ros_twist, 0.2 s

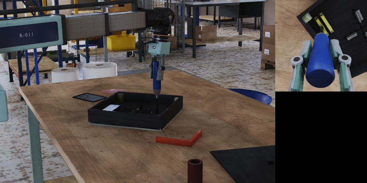R 750 182 201, -14 -3 -99, -25 97 0, 31. Base. Camera 16 -1396 583, 37 90 -25, 92 -39 -2

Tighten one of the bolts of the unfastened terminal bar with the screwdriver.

twist: {linear: {x: 0.000, y: 0.000, z: 0.008}, angular: {x: 0.00, y: 0.00, z: 0.00}}
gripper: {position: 0.022}
cmd_vel: {linear: {x: 0.000, y: 0.000}, angular: {z: 0.00}}
